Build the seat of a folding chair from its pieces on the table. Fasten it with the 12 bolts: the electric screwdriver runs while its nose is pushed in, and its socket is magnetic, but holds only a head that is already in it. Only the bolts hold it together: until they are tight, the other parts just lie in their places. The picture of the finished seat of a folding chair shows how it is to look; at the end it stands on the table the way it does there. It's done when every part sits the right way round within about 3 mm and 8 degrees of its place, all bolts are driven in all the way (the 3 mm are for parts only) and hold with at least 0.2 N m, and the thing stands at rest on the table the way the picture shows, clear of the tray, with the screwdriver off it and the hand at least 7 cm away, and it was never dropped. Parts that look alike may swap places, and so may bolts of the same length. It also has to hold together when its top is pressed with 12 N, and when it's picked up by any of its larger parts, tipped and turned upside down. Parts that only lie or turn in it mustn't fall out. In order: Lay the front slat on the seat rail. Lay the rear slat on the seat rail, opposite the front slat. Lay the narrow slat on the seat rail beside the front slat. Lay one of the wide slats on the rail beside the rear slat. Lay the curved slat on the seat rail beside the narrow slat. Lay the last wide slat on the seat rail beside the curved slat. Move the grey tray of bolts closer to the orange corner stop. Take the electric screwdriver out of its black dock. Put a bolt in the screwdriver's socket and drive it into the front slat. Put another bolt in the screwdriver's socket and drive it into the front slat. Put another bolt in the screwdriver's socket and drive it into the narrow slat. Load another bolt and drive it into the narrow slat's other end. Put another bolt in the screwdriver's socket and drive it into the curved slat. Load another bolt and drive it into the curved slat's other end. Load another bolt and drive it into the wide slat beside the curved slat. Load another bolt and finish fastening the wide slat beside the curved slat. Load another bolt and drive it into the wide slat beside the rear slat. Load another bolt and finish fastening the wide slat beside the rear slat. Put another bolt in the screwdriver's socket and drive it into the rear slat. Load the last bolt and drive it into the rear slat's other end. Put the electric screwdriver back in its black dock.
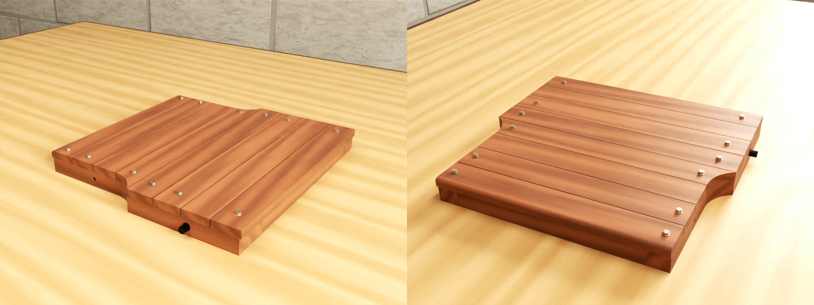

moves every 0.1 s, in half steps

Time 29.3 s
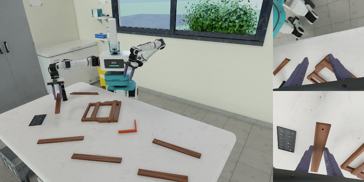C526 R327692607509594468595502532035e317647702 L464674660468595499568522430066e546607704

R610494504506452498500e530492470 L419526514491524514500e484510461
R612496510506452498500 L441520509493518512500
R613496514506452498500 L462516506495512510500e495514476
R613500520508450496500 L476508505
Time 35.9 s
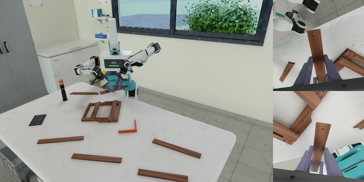C526 R425697651525588541445478580035e357654676 L441699663460592500555524420035e534611685

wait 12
R500500500500500500531
hold
hold
hold
hold
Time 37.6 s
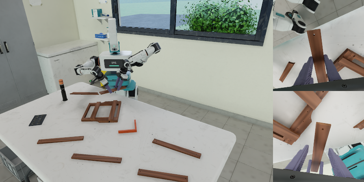C526 R425697651525588541444478580066e357654676 L441699663460592500555524420035e534611685

hold
R498492496
R495476488
R487454479e512458501
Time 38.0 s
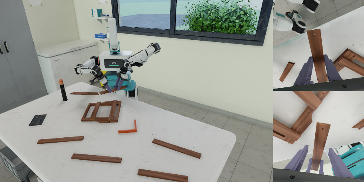C526 R424693650525588541444478580066e358652676 L441699663460592500555524420035e534611685

R480432469e520438501
R480430469 L500498500e504504496
R485446477e524452503
R491470485
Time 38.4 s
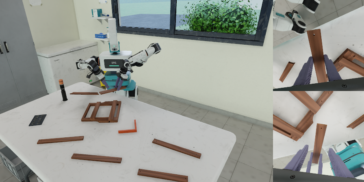C526 R420680644525588541444478580066e362641677 L441699663460592500555524420035e534612685

hold
R500498498
hold
hold
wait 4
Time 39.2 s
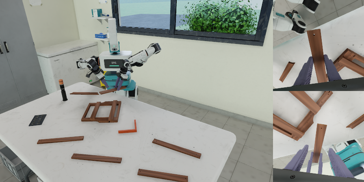C526 R420679643525588541445478580066e364639677 L441699663460592500555524420035e534612685

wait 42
R498500502 L498500500 B500500496
R492500502500502500500 L494500500500502500500 B500500490
R484500501500504500500 L488500499500504500500 B500500483
R478500503500506500500 L482498501500506500500 B500500476
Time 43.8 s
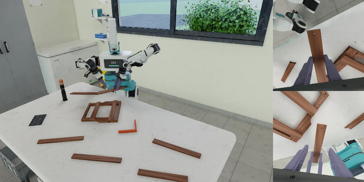C526 R415679644527588540448478583066e359639679 L437700663460592502551524418035e531612681

R478500505500506500500 L480498501500506500500 B500500469
R478500507500506500500 L480500501500506500500 B500500463
R478500507500506500500e471496511 L482500501500506502500 B500500458
R478500507500506500500 L482498501500506502500 B500500452
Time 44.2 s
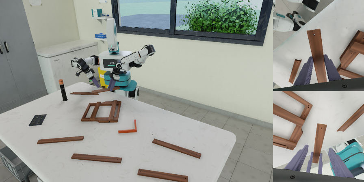C526 R399680649532588535461479590066e345639691 L423699664461592508538524411035e518612669

R480498507500506500500 L482498503500506500500 B500500446
R480500509500504500500 L482500505500504500500e487508489 B500500441
R482500509500504500500 L484500505500504500500e493518486 B500500436
R485500509500504500500 L488500505500504500500e495524484 B500500432
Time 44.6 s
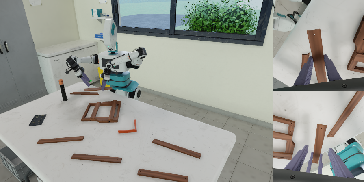C526 R376680660539588527482479596066e330640712 L403699669464592516518524405035e498614654

R487500509500504500500 L488500505500504502500e495524484 B500500428
R487500509500504500500 L488500505500504502500e495522486 B500500425
R489500509 L490500505500504500500e493520488 B500500422
R492500508502502500500 L492500506e493518490 B500500420
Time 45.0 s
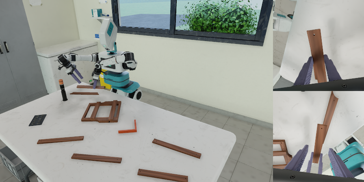C526 R354680678545588516506479598066e320640740 L382699681469592525493524403035e472619641

R494498508502502500500 L494500506500502500500 B500500418
R496500506500502500500 L496500504500502502500e496516492 B500500417
R498500506 B500500416
R498500504500502500500 L498498502 B500500416
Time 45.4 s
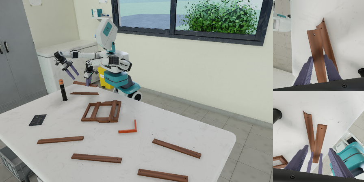C526 R336680703547588504532479592066e319640772 L364699698476592532467524409035e440622634

Le496506498 B500500416
B500500417
R502500498 L502500498500500500500 B500500419
R502500496500498500500 Le506492502 B500500421
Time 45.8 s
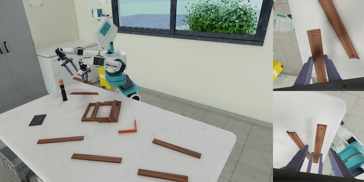C526 R326680731547588491555479581066e327640801 L352699718485592537445524420035e409623637

R502500494 L502500496 B500500424
R500498492500498500500 L502500494500498500500e512484503 B500500427
R501498490500496500500 L503500490e514478503 B500500430
R501500488 L503498490500496500500 B500500434
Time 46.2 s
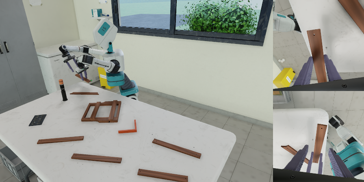C526 R323679755544588482570479568066e340640823 L346699737494592539430524433035e385619647

R501500486502496500500 L503498490e516480501 B500500439
R501500484 L503500488500496500500e518474501 B500500444
R499500484500496500500 L503500486500496500500e518476499 B500500449
R499500484500496500500 L501500486500496500500 B500500454
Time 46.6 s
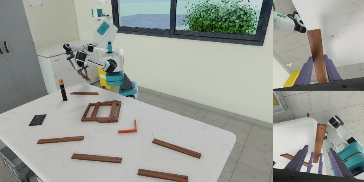C526 R324679771541588476579479557066e352640835 L344699751500592540421524444035e370615658

R497502482500496500500 L501500484500496502500e517488491 B500500460
R497500478500494500500 L501500482500494500500 B500500467
R497500478500494500500 L501498482502494500500 B500500473
R495500476500494500500 L499500480500494500500e515494485 B500500479
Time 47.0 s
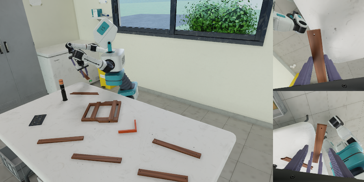C526 R326680779540588473583478552066e359640838 L344699757502592540417524450035e363613662

R495500478500494500500 L499500480500494500500 B500500486
R495500478500494502500 L501500480500494500500 B500500494
R495500476500494502500 L499498480500494500500
R497498478500494500500 L501498484500496500500
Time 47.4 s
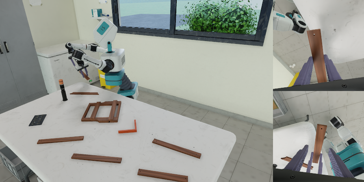C526 R325680777540588474582479553066e360639834 L344699755501592540418524448035e364613661

R499500486 L501500490500496500500
R498500494
hold
L500500500
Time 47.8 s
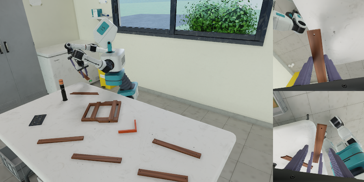C526 R325679775540588474581479554066e359639831 L344699754500592540419524446035e365613660

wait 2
R500500498 L500500498
hold
R500500500 L500500500
R500500502 L500500502
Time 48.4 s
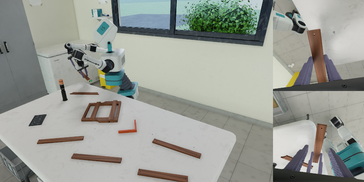C526 R325679775540588474581479554066e359639831 L344699754500592540419524446035e365613659

hold
hold
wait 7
R502500506502504500500 L496496494498498500500
R503502518506508502500 L489492481496494502500
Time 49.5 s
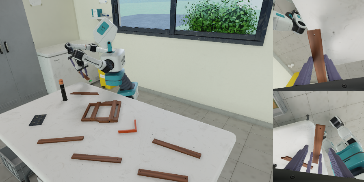C526 R325680776540588474582478552066e359639832 L344699753500592539420523445035e365612659

R504504536510518505500 L478482463492488506500e517498481
R507506554516530509500 L465474440486482507500e524502471
R510508573521538511500 L458466424482476509500
R514512585521544511500 L455462411479472511500
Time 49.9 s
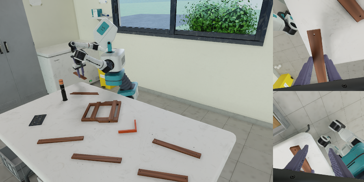C526 R327681789527594478594479529066e364638846 L336693739489595529428512432035e370612654

R513512589521546513500e549486591 L455458406477470511500
R511512589519548513500 L459454404479470511500e541486476
R509512587517550515500 L463450402481470511500
R509514587515550515500 L469450400481468511500
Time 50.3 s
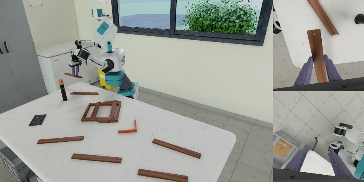C526 R329684808509598485599489490066e375636865 L327683718477597512444497417035e380609648

R509512589513550517500e565496565 L473446402483466511500
R511512591513550517500 L475446401485466511500
R511512589509550518500 L481446401485466511500
R509512587507550518500 L487444401485466511500
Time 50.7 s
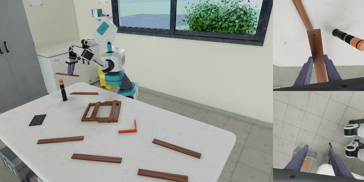C526 R331687827490599492588505453066e390637879 L323671697469595495467484407035e390609643

R511510587505550520500 L493442402487464511500
R514508583503548522500 L499444402489464511500
R514508581501546520500 L507448400491462512500
R512508577499544520500e573518530 L515450399493462512500
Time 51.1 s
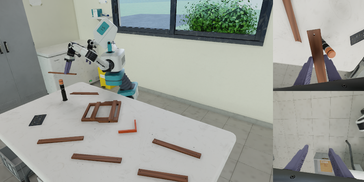C526 R334689845473596500564518425066e407642889 L323660676464591480495477403035e399610638

R509506563499534516500 L521456397493460510500
R506504544499522512500 L527460397493460510500
R503504526500514506500 L535466400495458512500e547518480
L543470400497456512500e563506489
